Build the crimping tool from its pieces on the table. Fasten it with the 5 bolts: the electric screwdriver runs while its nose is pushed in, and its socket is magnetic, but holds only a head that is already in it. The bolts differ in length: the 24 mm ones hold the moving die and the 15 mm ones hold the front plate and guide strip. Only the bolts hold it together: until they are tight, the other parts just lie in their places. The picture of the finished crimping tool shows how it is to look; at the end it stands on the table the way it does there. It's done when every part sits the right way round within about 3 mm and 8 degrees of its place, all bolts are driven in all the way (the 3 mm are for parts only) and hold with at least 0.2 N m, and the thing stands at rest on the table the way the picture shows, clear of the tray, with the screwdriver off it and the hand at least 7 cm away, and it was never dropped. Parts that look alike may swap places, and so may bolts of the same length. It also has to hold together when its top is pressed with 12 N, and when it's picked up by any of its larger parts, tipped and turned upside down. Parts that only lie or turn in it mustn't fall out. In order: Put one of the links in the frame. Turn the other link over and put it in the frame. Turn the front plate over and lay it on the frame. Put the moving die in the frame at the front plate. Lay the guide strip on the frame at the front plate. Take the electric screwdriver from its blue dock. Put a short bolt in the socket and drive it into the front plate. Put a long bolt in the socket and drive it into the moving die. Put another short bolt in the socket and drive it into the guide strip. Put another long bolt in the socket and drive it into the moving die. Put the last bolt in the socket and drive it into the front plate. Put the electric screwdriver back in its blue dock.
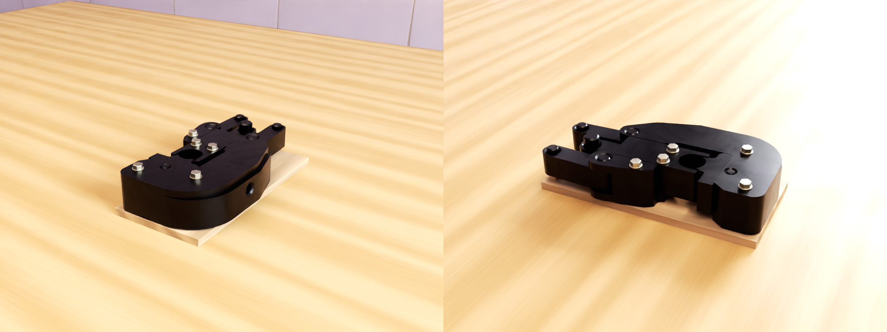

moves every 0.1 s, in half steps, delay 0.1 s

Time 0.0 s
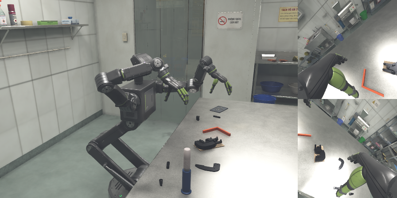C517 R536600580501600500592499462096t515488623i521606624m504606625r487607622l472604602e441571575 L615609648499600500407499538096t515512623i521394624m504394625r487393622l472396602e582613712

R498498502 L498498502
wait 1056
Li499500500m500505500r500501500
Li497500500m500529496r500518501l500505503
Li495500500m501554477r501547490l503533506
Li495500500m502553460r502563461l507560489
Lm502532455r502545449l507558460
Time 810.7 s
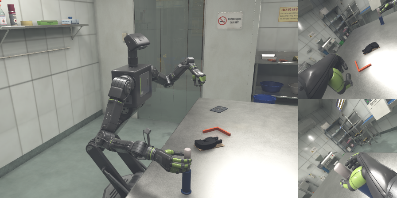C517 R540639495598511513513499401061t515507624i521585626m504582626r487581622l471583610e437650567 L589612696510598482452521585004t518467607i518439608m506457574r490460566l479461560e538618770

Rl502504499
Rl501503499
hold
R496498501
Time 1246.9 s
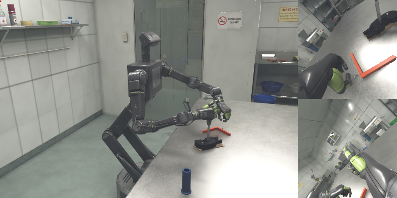C517 R598622618560495579579490439000t566594580i522543573m505541572r489539571l471543572e483655619 L627668664501600497456503590004t517466606i518439608m506456574r490460566l478461560e589619759

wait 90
R498502502
hold
R500504502
hold
R498506500
R498506500501498496500
hold
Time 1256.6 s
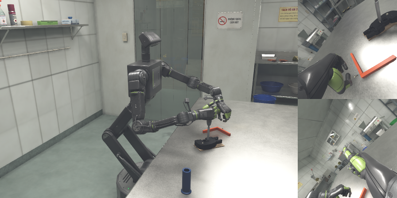C517 R598623618560495580579489439000t566594580i522543573m505541572r489539571l471543572e484655619 L627668664501600497456503590004t517466606i518439608m506456574r490460566l478461560e589619759

hold
hold
hold
hold
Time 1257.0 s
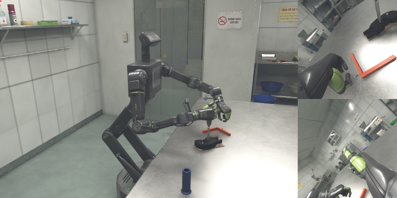C517 R598623618560495580579489440000t566594580i522543573m505541572r489539571l471543572e484655619 L627668664501600497456503590004t517466606i518439608m506456574r490460566l478461560e589619758

hold
hold
hold
hold
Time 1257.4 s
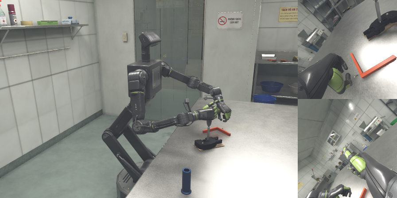C517 R598623618560495580579489440000t566594580i522543573m505541572r489539571l471543572e484655619 L627668664501600497456503590004t517466606i518439608m506456574r490460566l478461560e589619758

hold
hold
hold
R498502502500500498500
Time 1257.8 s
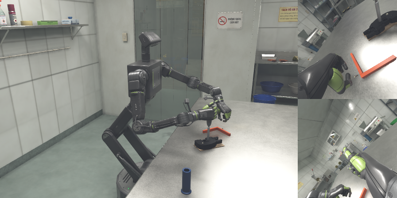C517 R598623617560494580579489440000t566594580i522543573m505541572r489539571l471543572e484655619 L627668664501600497456503590004t517466606i518439608m506456574r490460566l478461560e589619759

hold
hold
hold
hold
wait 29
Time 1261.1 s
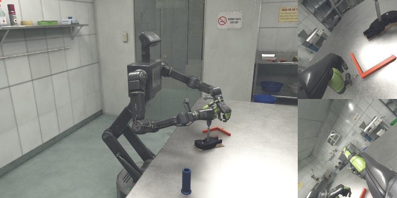C517 R598623618560495580579489440000t566594580i522543573m505541572r489539571l471543572e484655619 L627668664501600497456503590004t517466606i518439608m506456574r490460566l478461560e589619759

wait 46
R500504500
hold
R498504502
R498506502
hold
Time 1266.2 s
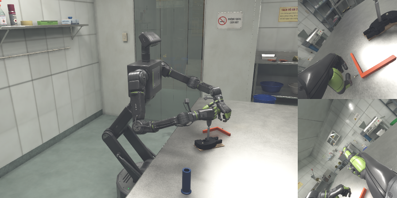C517 R598623618560495580579489440000t566594580i522543573m505541572r489539571l471543572e484655620 L627668664501600497456503590004t517466606i518439608m506456574r490460566l478461560e589619759

hold
R498506500
hold
hold
